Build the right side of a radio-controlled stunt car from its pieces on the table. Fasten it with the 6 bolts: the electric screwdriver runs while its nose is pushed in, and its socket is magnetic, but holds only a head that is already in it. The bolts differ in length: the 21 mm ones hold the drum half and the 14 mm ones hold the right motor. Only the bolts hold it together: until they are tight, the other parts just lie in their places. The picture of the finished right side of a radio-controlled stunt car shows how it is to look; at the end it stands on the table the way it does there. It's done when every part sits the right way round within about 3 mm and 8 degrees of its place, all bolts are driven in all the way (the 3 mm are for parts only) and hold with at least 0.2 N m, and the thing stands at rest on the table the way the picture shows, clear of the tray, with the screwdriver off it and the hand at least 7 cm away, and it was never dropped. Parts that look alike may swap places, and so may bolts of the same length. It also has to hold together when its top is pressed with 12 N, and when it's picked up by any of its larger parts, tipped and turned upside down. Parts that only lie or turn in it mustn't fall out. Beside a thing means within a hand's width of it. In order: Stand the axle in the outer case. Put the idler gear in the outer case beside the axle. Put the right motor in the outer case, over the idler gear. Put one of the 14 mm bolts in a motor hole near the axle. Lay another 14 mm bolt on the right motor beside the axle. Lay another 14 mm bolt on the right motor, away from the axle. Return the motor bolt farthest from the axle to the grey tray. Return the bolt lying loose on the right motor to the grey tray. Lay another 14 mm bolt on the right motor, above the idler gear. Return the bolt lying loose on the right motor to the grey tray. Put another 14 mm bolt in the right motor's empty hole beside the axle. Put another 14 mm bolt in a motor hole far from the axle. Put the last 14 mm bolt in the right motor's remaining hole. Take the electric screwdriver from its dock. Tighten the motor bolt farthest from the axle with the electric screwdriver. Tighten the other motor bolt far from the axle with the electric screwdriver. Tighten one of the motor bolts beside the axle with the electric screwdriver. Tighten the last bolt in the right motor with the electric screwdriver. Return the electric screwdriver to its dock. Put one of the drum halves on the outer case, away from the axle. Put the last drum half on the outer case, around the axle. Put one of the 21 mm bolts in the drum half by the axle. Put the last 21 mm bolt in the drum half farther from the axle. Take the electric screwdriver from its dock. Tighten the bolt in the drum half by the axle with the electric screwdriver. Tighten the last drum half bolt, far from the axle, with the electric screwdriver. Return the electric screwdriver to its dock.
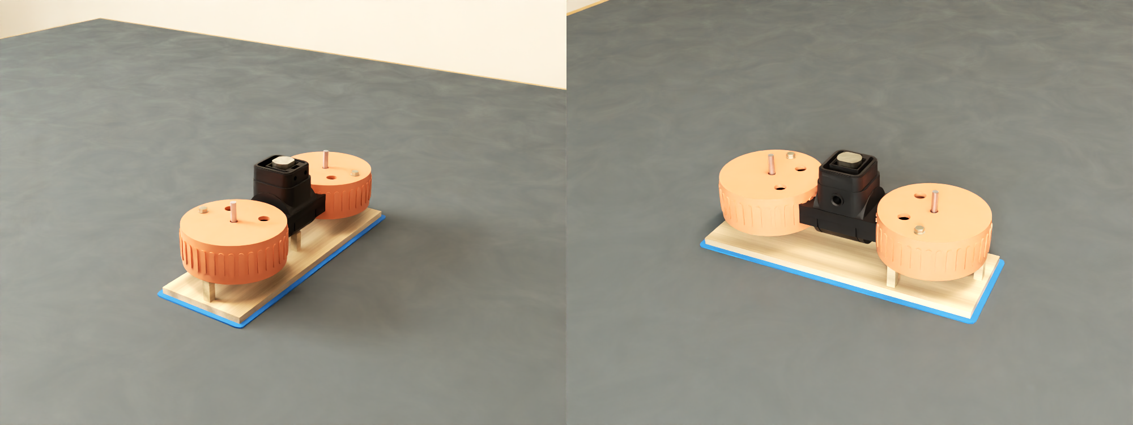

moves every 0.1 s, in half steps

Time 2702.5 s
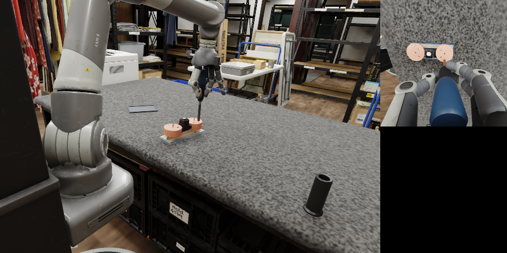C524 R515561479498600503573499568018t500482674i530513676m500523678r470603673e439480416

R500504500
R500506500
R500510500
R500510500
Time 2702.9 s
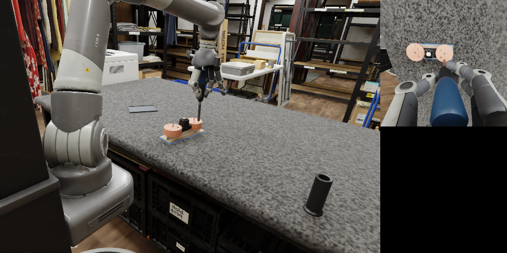C524 R515561479498600504573499568018t500482674i530513676m500523678r470603673e439480416

R500510500
hold
Ri500490495
R500506500
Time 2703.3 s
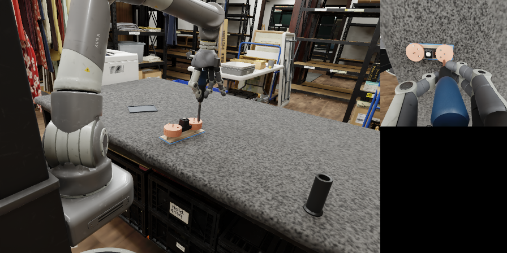C524 R515562479498600504573499568018t500482674i530513676m500523678r470603673e439480416

hold
Ri500490496
R500506500
hold
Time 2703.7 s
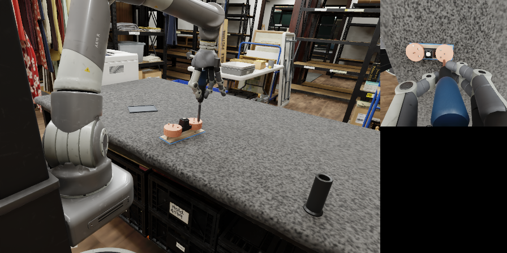C524 R515562479498600504573499568018t500482674i530513675m500523678r470603673e439480416

R500506500
hold
hold
R500508500
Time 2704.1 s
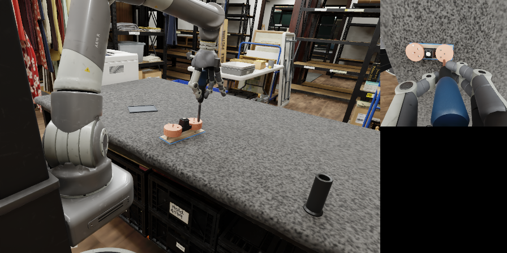C524 R515562479498600504573499568018t500482674i530513675m500523678r470603673e439480416

hold
hold
hold
R497508501
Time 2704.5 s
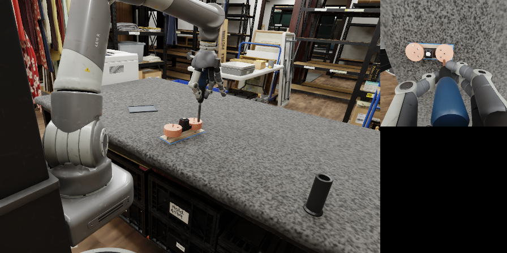C524 R515563479498600504573499568018t500482674i530513675m500523678r470603673e439480416

hold
hold
hold
R500508500
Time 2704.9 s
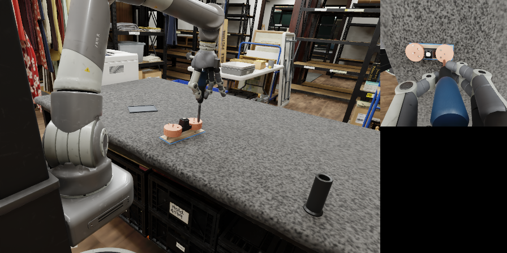C524 R515563479498600504573499568018t500482674i530513675m500523678r470603673e439480416

hold
hold
hold
hold
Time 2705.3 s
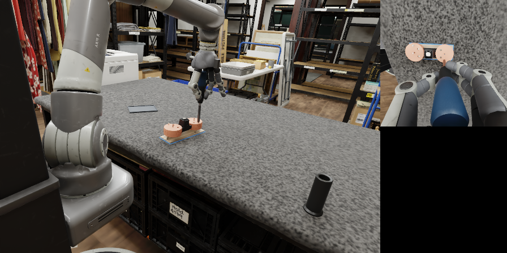C524 R515563479498600504573499568018t500482674i530513675m500523678r470603673e439480416

hold
hold
hold
R500508500
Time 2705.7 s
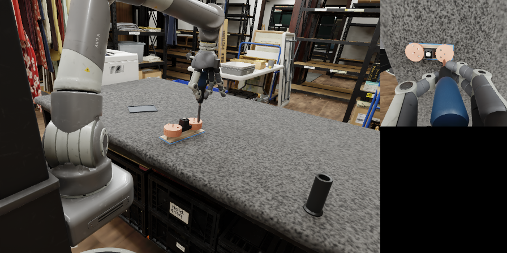C524 R515563479498600504573499568018t500482674i530513675m500523678r470603673e439480416

hold
R502508501
R501508503
R499508502
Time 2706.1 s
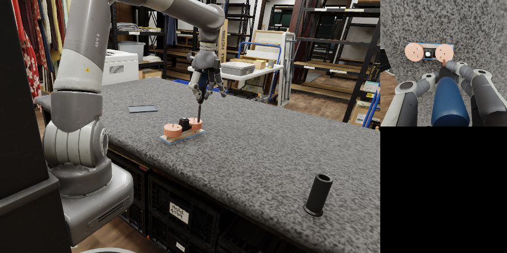C524 R515563479498600504573499568018t500482674i530513675m500523678r470603673e439481416

hold
R500508500
hold
R500508500
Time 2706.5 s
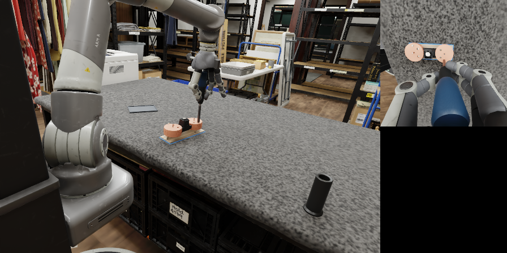C524 R515564479498600504573499568018t500482674i530513675m500523678r470603673e439481416

hold
hold
hold
hold
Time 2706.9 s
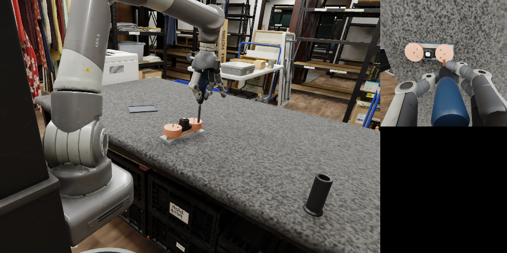C524 R515564479498600504573499568018t500482674i530513675m500523678r470603673e439481416

R498508499
hold
hold
hold
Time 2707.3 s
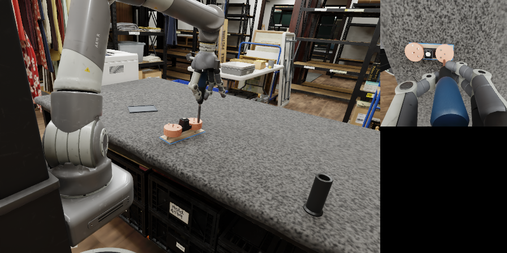C524 R515564479498600504573499568018t500482674i530512675m500523678r470603673e439480416

hold
hold
hold
hold
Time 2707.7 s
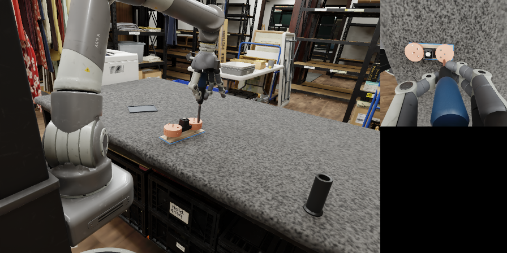C524 R515564479498600504573499568018t500482674i530513675m500523678r470603673e439480416

hold
R500504500
R501502498
R507502492506500506500
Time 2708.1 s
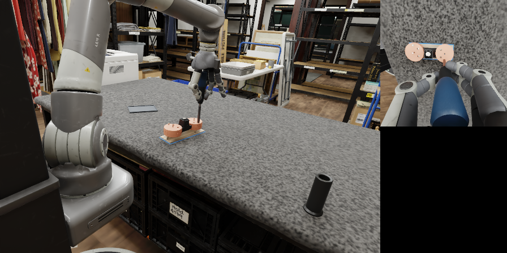C524 R515563479497600504573499568018t500482674i530513675m500523678r470603673e439480416

R516502484513500514500
R523506474519500520500
R524512472524502522500
R524514470526502523500
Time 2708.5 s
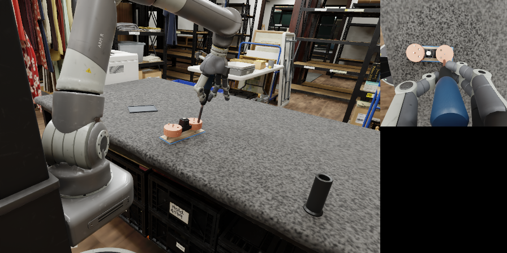C524 R519564474483596520574499567018t500482674i530513675m500523678r470603674e446479413

R526514469525500525500
R522508476521500520500
R515498485514500512500
R506488494508500507500
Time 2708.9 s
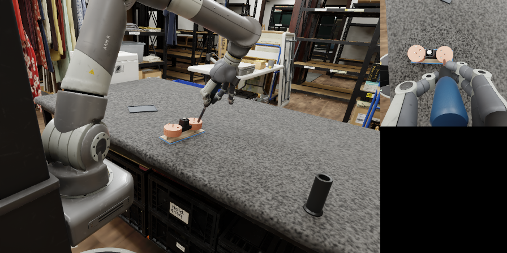C524 R523565470471590532574499568018t500482674i530513675m500523678r470603674e453480411

R504486497
R503490499
hold
R501498498
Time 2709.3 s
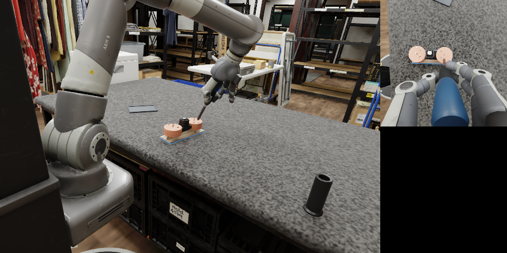C524 R523564470470590533574500567018t500482674i530513675m500523678r470603674e454480411

hold
hold
R500498500
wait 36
Ri500491496
hold
R496494498
R490488497498500499500
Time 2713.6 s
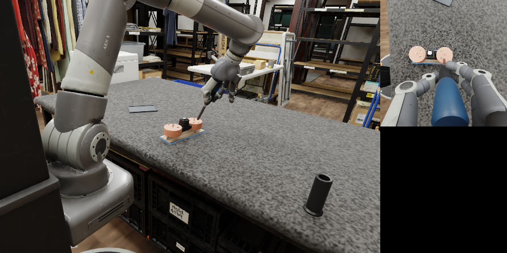C524 R523563469471590533574500567018t500482674i530513675m500523678r470603674e454480411

R480480496
R468474492497500496500
R453470486496500495500
R437468481494500494500
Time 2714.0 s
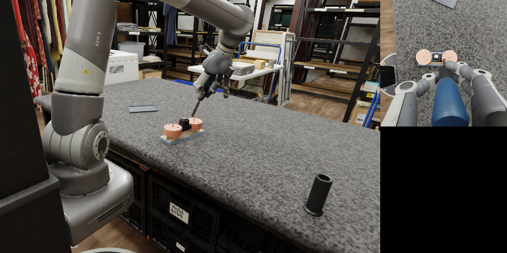C524 R514558467473591530574499567018t500482674i530513675m500523678r470603674e448476403

R425476479492500493500
R419488476490500492500
R425502479492498493500
R433510484493498496500
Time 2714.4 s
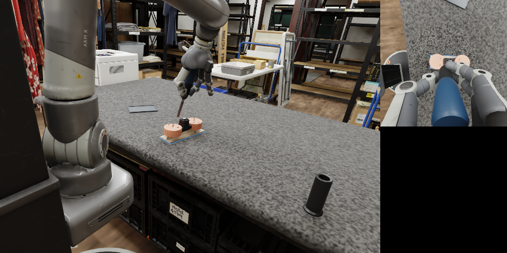C524 R498557462479594525574499567018t500482674i530513675m500523678r470603674e443471381

R450514486495500497500
R465516490496500498500
R481514494
R492508498498500499500
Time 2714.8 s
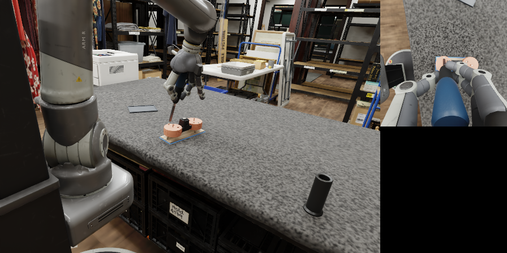C524 R491560461480595523574499567018t500482674i530513675m500523678r470603674e443471372

R498502499
R498500499
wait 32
Rm500472488
hold
hold
hold
hold
hold
hold
hold
hold
hold
hold
hold
hold
Ri500491497
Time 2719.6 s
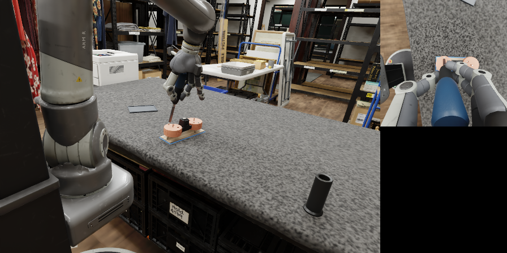C524 R491561460480595522574499567018t500482674i530513675m500523678r470602674e442471372

hold
hold
R499498502
R496500503i500491496
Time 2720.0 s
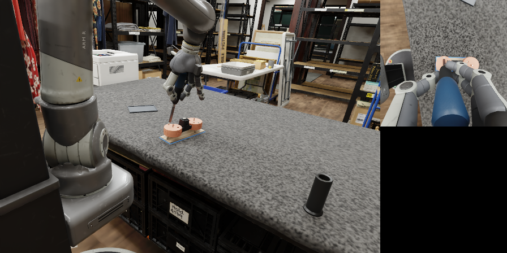C524 R491561461481595523574499567018t500482674i530513676m500523678r470602674e442471372

R494502503499500497500
R493504505
R494504506499500497500
R498504504
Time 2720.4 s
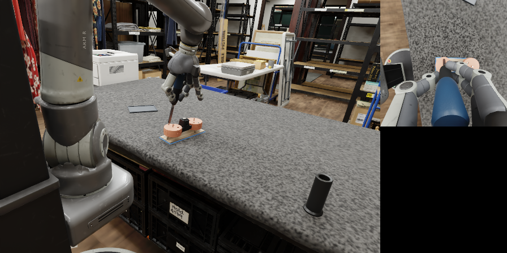C524 R489562462482596522574498567018t500482674i530513676m500523678r470602674e442471372

hold
R498500499
hold
R499500502
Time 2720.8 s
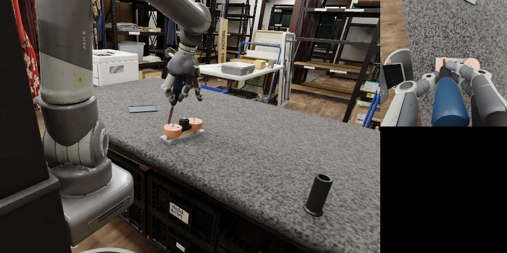C524 R489563462482596522574498567018t500482674i530513676m500523678r470602674e442471372

hold
R499498502
hold
R499498502
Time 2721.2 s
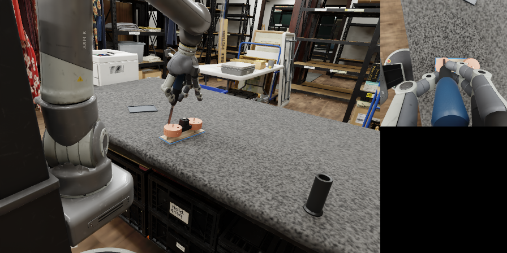C524 R489563462482596522574498567018t500482674i530513676m500523678r470602674e442471372

R498498504
R495498504497500496500
R490496510493500492500
R485492515486500488500
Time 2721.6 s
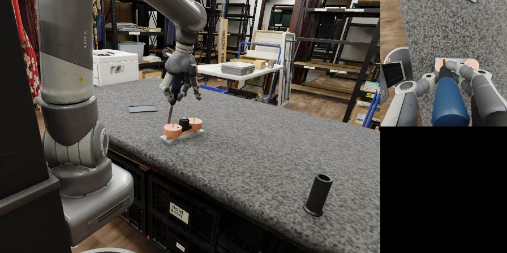C524 R487562464486597518574498567018t500482674i530513676m500523678r470602674e442471373

R480492519482500483500
R477494521480500482500
R481494517484500484500
R488494514488500489500
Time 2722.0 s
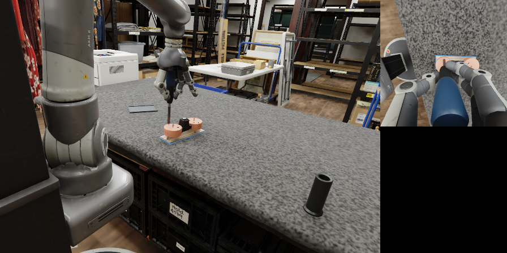C524 R484561468499600505574498567018t500482674i530513676m500523678r470602674e441471378

hold
hold
R501496498500500500500
R500496500
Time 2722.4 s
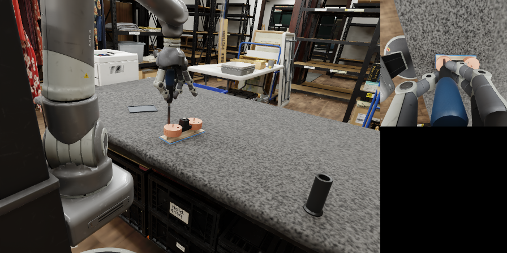C524 R483561468500600503574498567018t500482674i530513676m500523678r470602674e440471380

hold
hold
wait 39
R500498500
hold
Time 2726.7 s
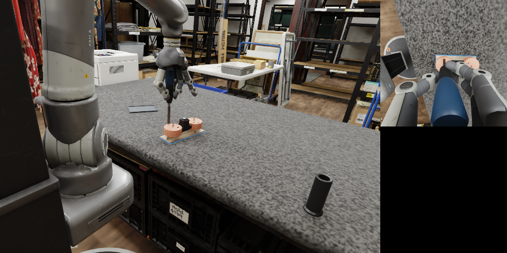C524 R483561468500600503574498567018t500482674i530513676m500523678r470602674e440471380

R501502498
R501504498
R500506500
R499508502
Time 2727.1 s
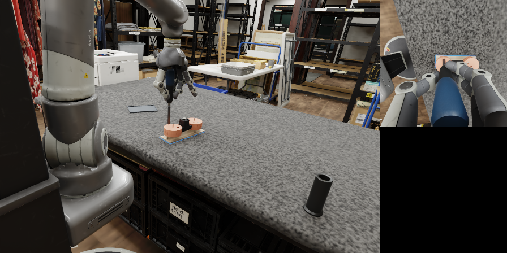C524 R483562468500600503574498567018t500482674i530513675m500523678r470602674e440471380

R498508499
R499508497
hold
R500508500
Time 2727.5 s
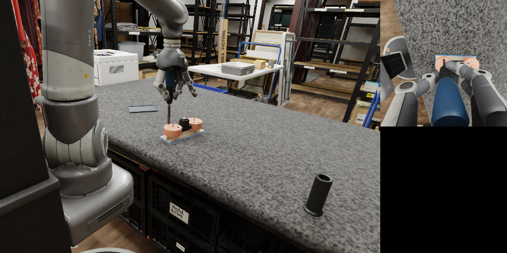C524 R483562468500600503574498567018t500482674i530513675m500523678r470602674e440471380

hold
hold
hold
hold
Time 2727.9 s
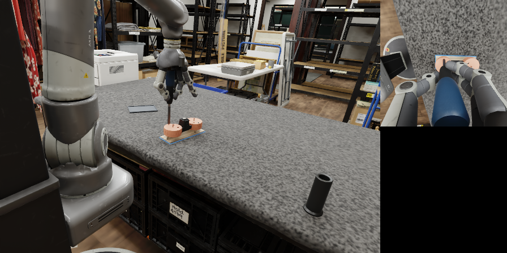C524 R483562468500600503574498567018t500482674i530513675m500523678r470602674e440471380

hold
hold
R498508499
hold
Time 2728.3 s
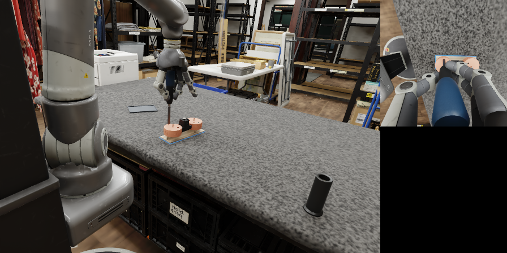C524 R483562468500600503574498567018t500482674i530513675m500523678r470602674e440471380

hold
hold
R500508500
hold
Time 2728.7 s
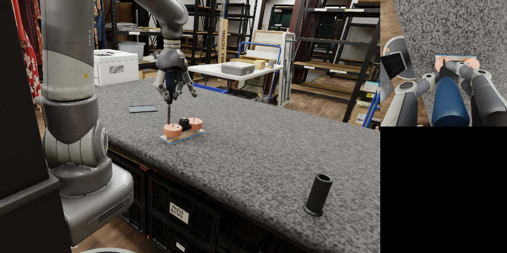C524 R483563468500600503574498567018t500482674i530513675m500523678r470602674e440471381

hold
R498508499
hold
hold
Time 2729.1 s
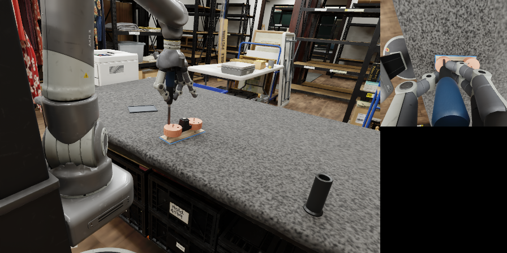C524 R483563468500600503574498567018t500482674i530513675m500523678r470602674e440471381

hold
R498508499
hold
hold
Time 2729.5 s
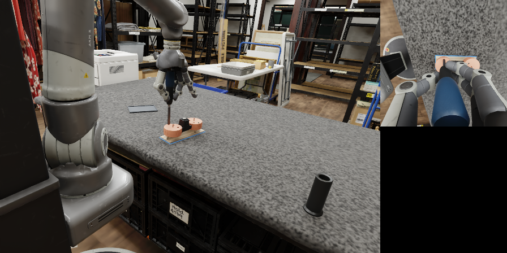C524 R483563468500600503574498567018t500482674i530513675m500523678r470602674e440471381

R498508499
hold
hold
R500508500
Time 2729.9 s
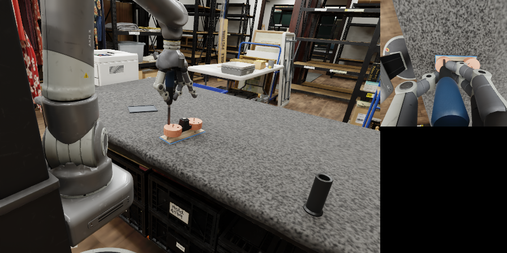C524 R483563468500600503574498567018t500482674i530513675m500523678r470602674e440471381

R500510500
hold
hold
hold
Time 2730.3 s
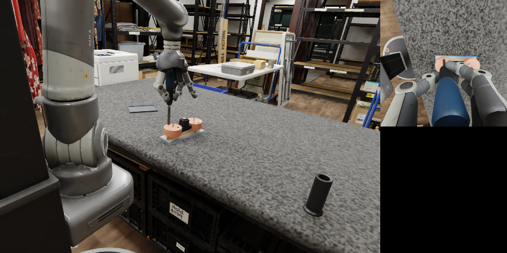C524 R483563468500600503574498567018t500482674i530513675m500523678r470602674e440471381

R498508499
hold
hold
hold
